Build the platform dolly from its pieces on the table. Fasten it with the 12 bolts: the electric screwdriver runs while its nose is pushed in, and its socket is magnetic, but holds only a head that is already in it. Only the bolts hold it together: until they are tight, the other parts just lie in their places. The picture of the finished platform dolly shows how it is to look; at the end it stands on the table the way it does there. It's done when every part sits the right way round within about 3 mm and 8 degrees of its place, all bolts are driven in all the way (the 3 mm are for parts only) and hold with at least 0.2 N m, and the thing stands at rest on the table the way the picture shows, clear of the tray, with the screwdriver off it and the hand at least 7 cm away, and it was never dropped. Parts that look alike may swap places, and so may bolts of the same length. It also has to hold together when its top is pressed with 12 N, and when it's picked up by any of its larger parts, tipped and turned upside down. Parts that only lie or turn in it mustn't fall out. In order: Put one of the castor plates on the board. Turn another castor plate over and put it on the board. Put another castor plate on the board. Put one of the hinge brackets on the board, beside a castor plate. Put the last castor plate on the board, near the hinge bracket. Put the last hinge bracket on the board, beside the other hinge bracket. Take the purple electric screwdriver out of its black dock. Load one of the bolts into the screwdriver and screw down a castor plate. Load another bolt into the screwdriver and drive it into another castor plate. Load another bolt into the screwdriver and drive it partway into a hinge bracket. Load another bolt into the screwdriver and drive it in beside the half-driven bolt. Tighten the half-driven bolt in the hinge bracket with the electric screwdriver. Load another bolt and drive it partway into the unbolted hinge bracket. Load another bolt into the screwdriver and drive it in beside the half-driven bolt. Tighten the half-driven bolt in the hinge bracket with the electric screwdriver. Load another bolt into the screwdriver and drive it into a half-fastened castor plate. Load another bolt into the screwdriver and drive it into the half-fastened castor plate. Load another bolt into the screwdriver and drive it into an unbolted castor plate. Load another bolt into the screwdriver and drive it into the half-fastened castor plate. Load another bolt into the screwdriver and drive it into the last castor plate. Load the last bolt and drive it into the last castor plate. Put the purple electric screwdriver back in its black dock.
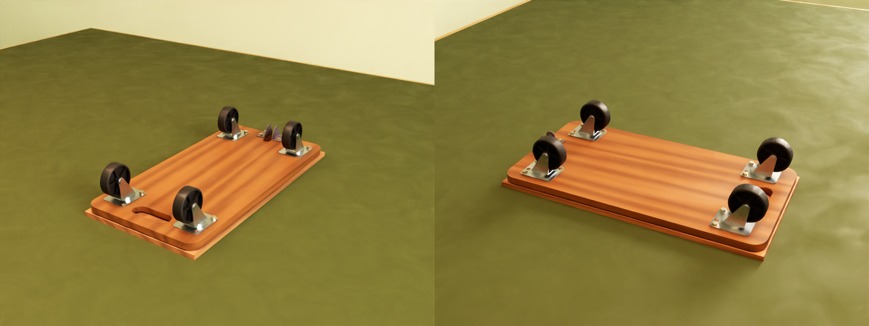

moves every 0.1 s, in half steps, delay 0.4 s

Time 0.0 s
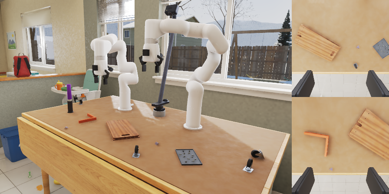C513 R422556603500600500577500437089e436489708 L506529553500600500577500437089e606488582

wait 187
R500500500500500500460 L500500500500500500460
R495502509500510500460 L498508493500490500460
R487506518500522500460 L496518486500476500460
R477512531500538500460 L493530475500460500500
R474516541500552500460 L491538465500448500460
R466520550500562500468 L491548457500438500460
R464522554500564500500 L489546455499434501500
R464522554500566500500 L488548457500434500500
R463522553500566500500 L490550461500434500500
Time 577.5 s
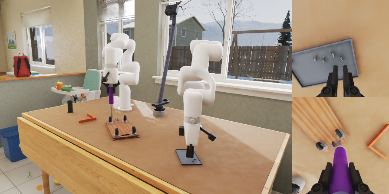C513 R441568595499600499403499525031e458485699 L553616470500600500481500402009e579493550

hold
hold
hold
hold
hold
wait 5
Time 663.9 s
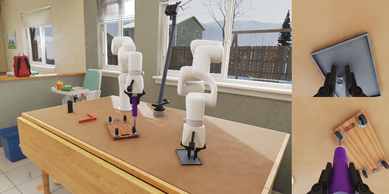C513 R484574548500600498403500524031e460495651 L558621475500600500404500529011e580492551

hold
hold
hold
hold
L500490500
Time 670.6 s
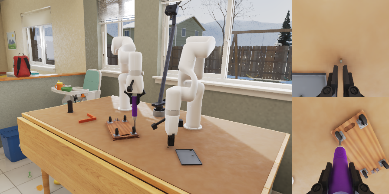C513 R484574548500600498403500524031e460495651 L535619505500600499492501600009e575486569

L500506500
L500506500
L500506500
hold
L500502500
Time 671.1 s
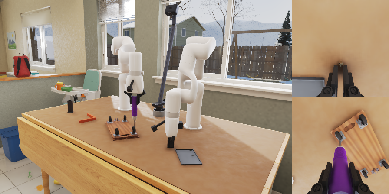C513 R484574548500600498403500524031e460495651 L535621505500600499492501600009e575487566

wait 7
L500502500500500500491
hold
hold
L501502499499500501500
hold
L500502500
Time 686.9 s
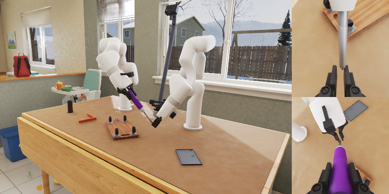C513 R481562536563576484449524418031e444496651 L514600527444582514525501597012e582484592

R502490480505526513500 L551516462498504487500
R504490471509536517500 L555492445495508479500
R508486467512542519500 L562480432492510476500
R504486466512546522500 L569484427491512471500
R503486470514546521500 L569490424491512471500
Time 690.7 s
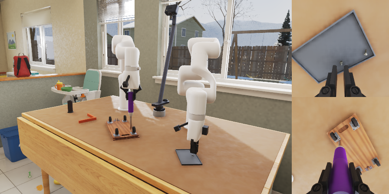C513 R478568546499600499403499525031e460495652 L561616481500600500547500588012e577489560

R500508497
R500506500
hold
hold
hold
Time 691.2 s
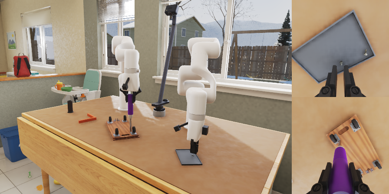C513 R478571545499600499403499525031e460495650 L561616481500600500547500588012e577489560

hold
hold
hold
hold
hold
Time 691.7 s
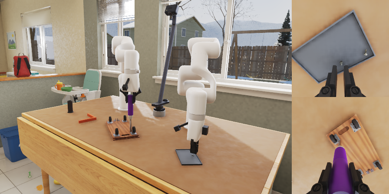C513 R478572545499600499403499525031e460495650 L561616481500600500547500588012e577489560

hold
hold
R500500500
R500502500
R499508501
R500510503
R500512503
R500514503
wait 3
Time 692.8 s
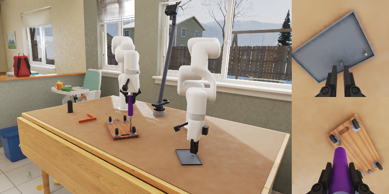C513 R478572545499600499403500525031e460495650 L561616481500600500547500588012e577489560

hold
hold
R499512504
hold
R499512501
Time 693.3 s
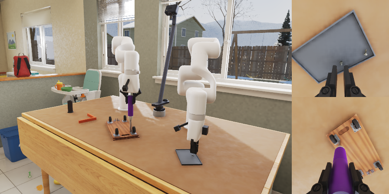C513 R478573545499600499403500525031e460495650 L561616481500600500547500588012e577489560

R499512501
hold
R500512503
R500514503
L496502502500498500500
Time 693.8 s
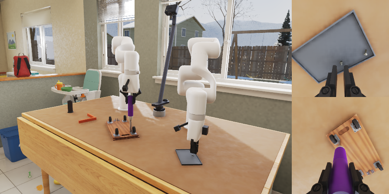C513 R478573545499600499403500525031e460495650 L561616481500600500547500588012e577489560

L485512508500496500500
L478520512500494500500
L484518512500494500500
L492512506
R500514503 L496510504500498500500
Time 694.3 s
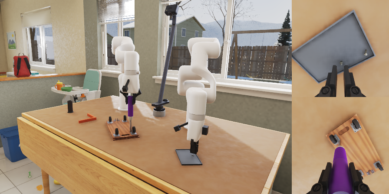C513 R478573545499600499403500525031e460495650 L560616481500600500546501589012e577489559

L500508503
L501506501
L501506501
R497514503 L499504499
hold
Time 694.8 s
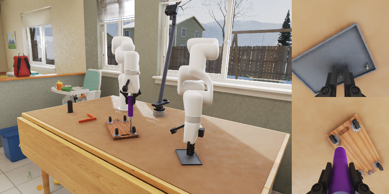C513 R478574545499600499403500525031e460495650 L557620483500600500543500590012e576490558

L499502499
hold
R500514503
hold
hold
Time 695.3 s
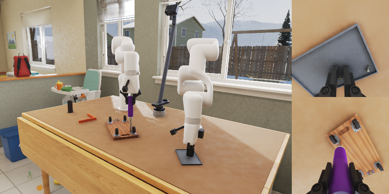C513 R478574545499600499403500525031e460495650 L557621483500600500543500590012e576490557

hold
L500502500500500500494
hold
hold
hold
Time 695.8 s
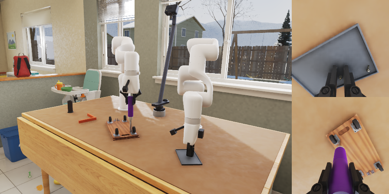C513 R478574545499600499403500525031e460495650 L557621483500600500543500590012e576490557

L500500500
L500492500500496500500
L499482499500490500497
L493482496500476500500
L486492495500460500500
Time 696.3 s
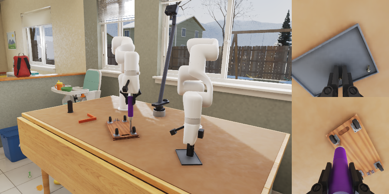C513 R478574545499600499403500525031e460495650 L557621483500600500543500590007e575490557

L481500494500450500500
L481500491500450500500
L487500494500460500500
L488502495500472500500
L494506497500484500500
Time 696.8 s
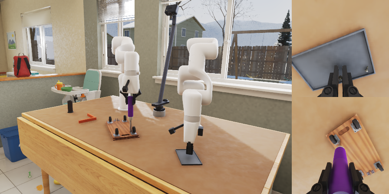C513 R478574545499600499403500525031e460495650 L555619482500600500521500598006e575489558

L496508502
L501508501
L500506500500500500500
L500506500
L500504500500500500505
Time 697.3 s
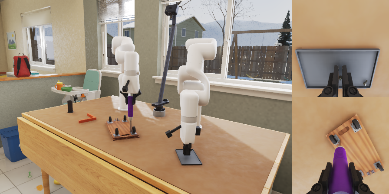C513 R478574545499600499403500525031e460495650 L552619481500600500492500600006e573490557

hold
hold
L500500500
hold
L507498501
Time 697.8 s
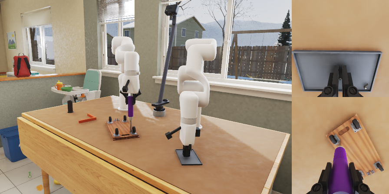C513 R478574545499600499403500525031e460495650 L552621481500600500492500600006e573491556

L517494502
L527494503
L530498503
L524502503
L516502501
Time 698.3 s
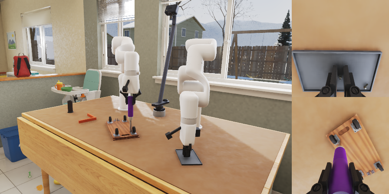C513 R478574545499600499403500525031e460495650 L553621481500600500492500600011e574490556

L509506502
L504506501
L500506500
L499504499
hold
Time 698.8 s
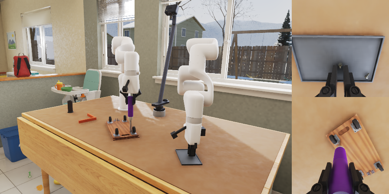C513 R478574545499600499403500525031e460495650 L559620482500600500492500600011e575490557

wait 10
L500502500
hold
L500502500500500500494
L500502500500500500494
L500502500500500500494
L500502500500500500495
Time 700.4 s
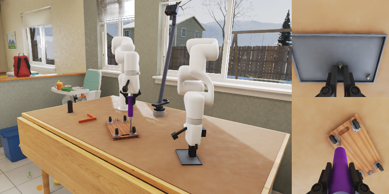C513 R478574545499600499403500525031e460495650 L559621482500600500492500600011e575490556

hold
hold
hold
L500496500
L500490500
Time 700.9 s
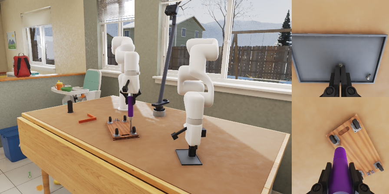C513 R478574545499600499403500525031e460495650 L559621482500600500492500600002e575490556

L501486499
L500486500
hold
L500498500
hold
hold
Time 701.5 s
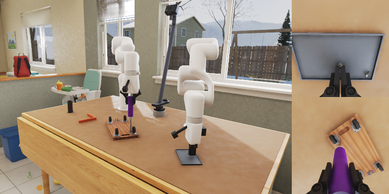C513 R478574545499600499403500525031e460495650 L559619482500600500492500600002e575489558

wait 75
L500498500
R494508503501500499500 L500492500
R487504505500500497500 L500484497
R472504510498500490500 L500478497
R457508512496500486500 L500472497
R448512512498502482500 L497472503499500501500
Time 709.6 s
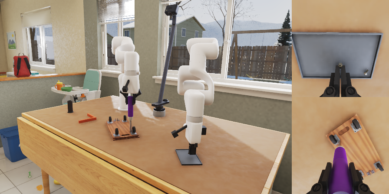C513 R478574545499600499403500525031e460495650 L559619482500600500492500600002e575489559

R448514512495502482500 L493470507500502503500
R450514514495500482500 L487468515500504506500
R451516512496500480500 L480464519500504508500
R452520511496502480500 L476464527501504511500
R455520511495502482500 L473462530499506513500
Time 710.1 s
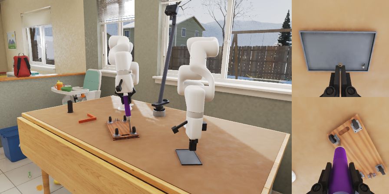C513 R469574547517598494405518525031e454492656 L559612482499600499492501600002e577487564

R460522512496500483500 L469464534501508514500
R465522512495500485500 L465470539501508514500
R476512508497500489500 L461478540501508517500
R489498503500500494500 L457486545501510520500
R500482500500500497500 L457492547502510518500
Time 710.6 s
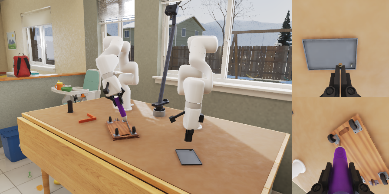C513 R458577550541591488412542523031e449491658 L552602489490599499497501600002e580484577

R500468500 L461494546501510517500
R496456502 L461498546501510520500
R496450502 L464500543501510520500
R497438500 L465502544502510518500e505502521
R501428499500500497500 L465504547504510520500
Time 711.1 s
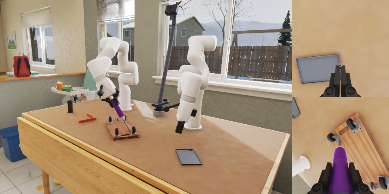C513 R454577551549586486416551522031e447491659 L541597500474597501506500600002e583484587

R528444485498500493500 L465510544502510518500
R561468466497498489500 L464518543504510517500
R583494456498498487500 L468526541504508517500
R580506451496500486500 L472530537502506515500
R566516457495500487500 L473526530502506513500
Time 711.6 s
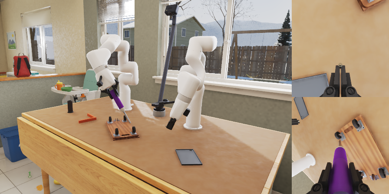C513 R454562551549586485417551522031e448489662 L532598513458591506515500599002e585484592

R555522466497500489500 L476518524502506510500
R541516475 L477510522503504508500
R523508486 L478502518502504507500
R514496491497502497500 L482494511
R512496492 L482488508
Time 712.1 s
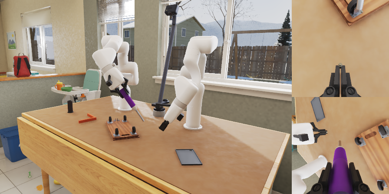C513 R473562540559579484423561519031e449494653 L523604522447584512523501597002e584484587

R508496494 L486486504
R505492494 L490488502
hold
R501496499 L497498500
L500498500
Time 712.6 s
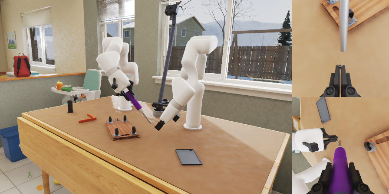C513 R479564536560578483425563519031e449495651 L518604526444582514525501597002e584484588

hold
hold
L500502500
hold
hold
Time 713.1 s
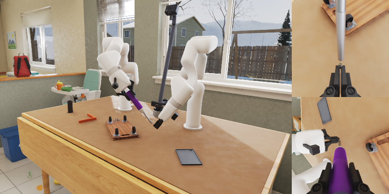C513 R480563535560578483425563519031e449495651 L517602526444582514525501597002e585484589

hold
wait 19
L496498502
L492496506
L490492505
L493492502
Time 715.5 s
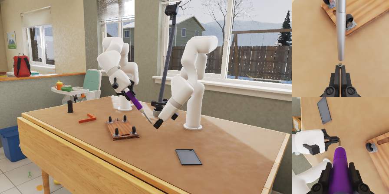C513 R480563535560578483425563519031e449495651 L517602526444582514525501597002e585484589

L493492499
L494494500
L494496500
hold
hold
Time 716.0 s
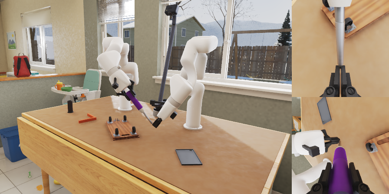C513 R480563535560578483425563519031e449495651 L515601527445582514525501597002e585484590

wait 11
L497498500
L496500499
L496502499
L497502500
R504500501496492499500 L497498500
R504500501489482501500 L500496500
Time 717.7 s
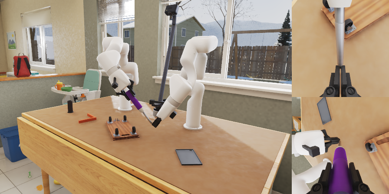C513 R480563535560578483424563520031e449495651 L514601527445582514525501597002e585484590

R504500501476470503500
R504500501465454506500 L501496499
R504500501454440509500
R504498501447432511500 L499498499
R504498501445430513500
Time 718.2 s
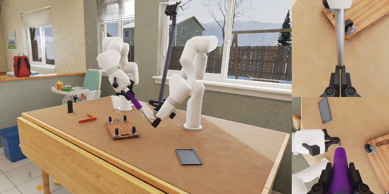C513 R480563535560578482422562509031e449495651 L514601527445582514525501597002e585484590

R504498501450434511500 L499498499
R503498503457444509500
R500498503471462506500
R501498501483476504500
hold
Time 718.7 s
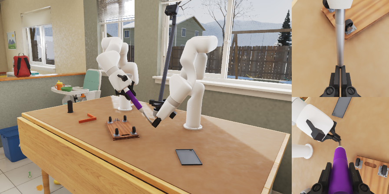C513 R480562536562577482432541439031e447495651 L514601527445582514525501597002e585484590

hold
hold
hold
hold
hold
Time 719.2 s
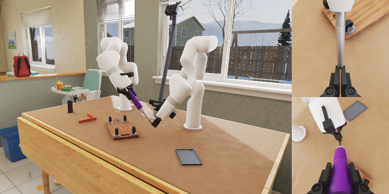C513 R481562536562576482449523417031e447495651 L514601527444582514525501597002e585484590

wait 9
L500502500500500500514
L500502500500500500506
hold
hold
L503504500
L513516498
R497498497500502500500 L525530493500498500518
R495494490500510503500 L540536488500490497500
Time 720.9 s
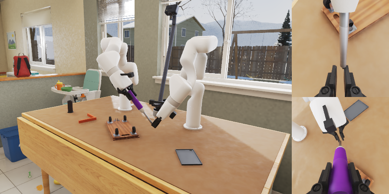C513 R481563536563576483449524417031e446495651 L514601527444582514525501597012e585484589

R495490482503520508500 L549526482500480494500
R493484472506530514500 L548506476499466489500
R491482465509538519500 L547486472498452485500
R485478462511544521500 L547478469499446483500
R487480464514546521500 L549480469502442480500
